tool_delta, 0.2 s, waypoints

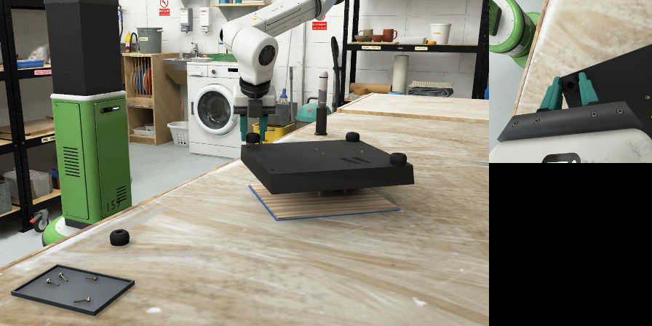R 20 244 1193, -2 91 42, 100 0 5, 34. Base. Camera 375, 0 26 97, 100 0 0

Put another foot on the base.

R497500505500500500495
